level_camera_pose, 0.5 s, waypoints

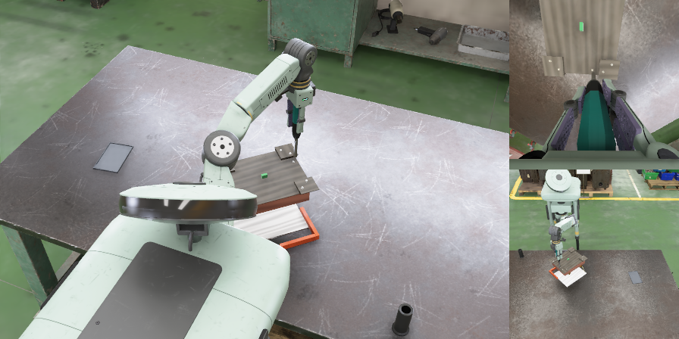R 114 1114 1373, 0 100 0, -38 0 92, 27. Base. Camera 1448, -1 69 73, 100 1 0
R529778593500600500462500592027 B500500500

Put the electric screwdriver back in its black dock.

R529778593500600500462500592000
